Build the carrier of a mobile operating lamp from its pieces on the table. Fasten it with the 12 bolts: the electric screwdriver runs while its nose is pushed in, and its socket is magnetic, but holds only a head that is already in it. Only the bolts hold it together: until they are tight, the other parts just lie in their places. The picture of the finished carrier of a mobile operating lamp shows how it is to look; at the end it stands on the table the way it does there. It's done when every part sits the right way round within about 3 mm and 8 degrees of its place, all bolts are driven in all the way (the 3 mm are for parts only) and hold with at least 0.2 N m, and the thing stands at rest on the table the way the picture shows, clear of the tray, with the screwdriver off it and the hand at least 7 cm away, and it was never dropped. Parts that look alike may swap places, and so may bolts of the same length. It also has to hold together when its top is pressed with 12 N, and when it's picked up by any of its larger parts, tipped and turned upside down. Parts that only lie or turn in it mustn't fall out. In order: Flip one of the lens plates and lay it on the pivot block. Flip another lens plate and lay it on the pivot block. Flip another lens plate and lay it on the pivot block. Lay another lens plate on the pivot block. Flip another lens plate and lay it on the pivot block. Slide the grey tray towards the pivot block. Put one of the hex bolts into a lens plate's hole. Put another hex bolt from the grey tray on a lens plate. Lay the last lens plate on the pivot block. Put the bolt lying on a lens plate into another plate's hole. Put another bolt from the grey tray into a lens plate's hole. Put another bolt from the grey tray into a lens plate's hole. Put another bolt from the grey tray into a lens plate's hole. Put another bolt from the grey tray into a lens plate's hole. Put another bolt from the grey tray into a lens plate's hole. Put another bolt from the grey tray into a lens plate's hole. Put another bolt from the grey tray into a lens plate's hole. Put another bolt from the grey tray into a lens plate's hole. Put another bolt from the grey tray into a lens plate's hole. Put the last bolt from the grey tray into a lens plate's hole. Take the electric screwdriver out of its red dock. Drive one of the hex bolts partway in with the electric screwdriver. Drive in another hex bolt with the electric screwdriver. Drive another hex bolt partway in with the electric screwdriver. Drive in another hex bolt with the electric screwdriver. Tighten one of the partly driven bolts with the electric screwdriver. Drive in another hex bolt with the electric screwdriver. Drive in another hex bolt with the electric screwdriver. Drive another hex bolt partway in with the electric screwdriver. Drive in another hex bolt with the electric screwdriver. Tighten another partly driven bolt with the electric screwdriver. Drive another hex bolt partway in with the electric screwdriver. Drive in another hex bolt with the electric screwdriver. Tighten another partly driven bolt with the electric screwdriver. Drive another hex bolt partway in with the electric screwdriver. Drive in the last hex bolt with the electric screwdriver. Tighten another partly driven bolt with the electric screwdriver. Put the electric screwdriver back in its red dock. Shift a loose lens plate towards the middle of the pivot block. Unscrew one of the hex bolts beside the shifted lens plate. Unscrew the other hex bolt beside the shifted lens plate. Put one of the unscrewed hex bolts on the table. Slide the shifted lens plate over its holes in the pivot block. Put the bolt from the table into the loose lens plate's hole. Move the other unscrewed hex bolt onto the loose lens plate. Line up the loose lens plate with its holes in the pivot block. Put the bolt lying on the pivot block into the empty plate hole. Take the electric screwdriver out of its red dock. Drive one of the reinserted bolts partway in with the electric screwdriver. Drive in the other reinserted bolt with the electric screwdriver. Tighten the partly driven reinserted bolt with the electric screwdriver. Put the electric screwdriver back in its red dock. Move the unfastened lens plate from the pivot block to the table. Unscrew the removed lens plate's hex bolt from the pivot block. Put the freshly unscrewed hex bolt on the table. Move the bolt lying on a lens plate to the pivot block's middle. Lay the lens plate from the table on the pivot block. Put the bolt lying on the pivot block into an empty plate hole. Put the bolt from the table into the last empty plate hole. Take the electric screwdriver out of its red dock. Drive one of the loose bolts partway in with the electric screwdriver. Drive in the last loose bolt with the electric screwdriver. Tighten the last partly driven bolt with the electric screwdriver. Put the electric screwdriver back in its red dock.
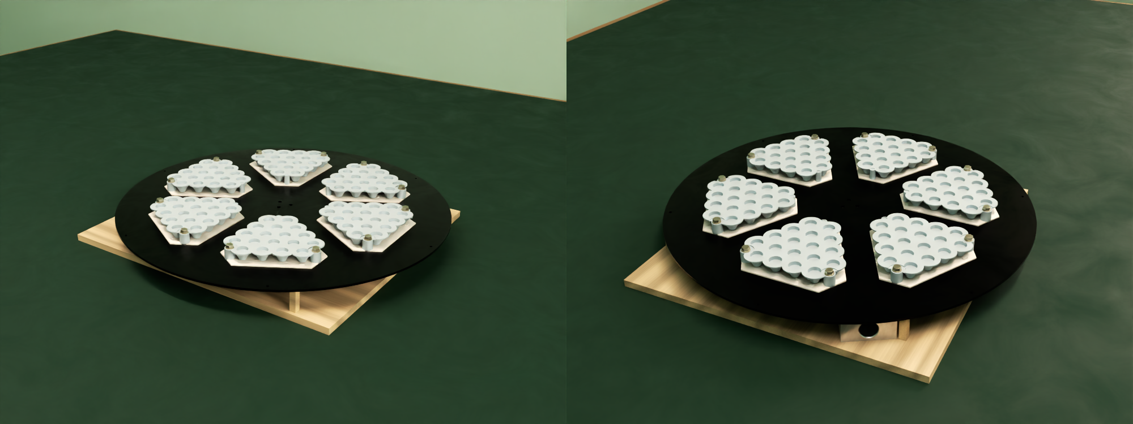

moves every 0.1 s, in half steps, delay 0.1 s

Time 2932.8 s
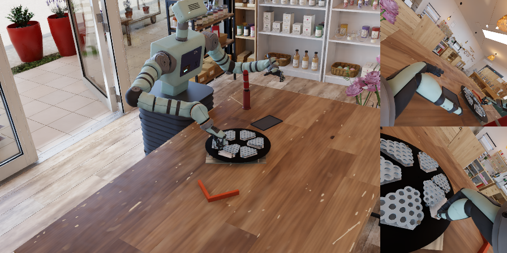C529 R518741630501600499588499453000t511537604i515541605m506537558e426679649 L607717768439503421421490561081t513510603i518412605m504410606e552729853

Ri501492497
Rt503508497i500493497m500500498
Rt502501500i499499500m500501500
Rt503503499i500498499m500500502
Rt503508497i501492497m500500502
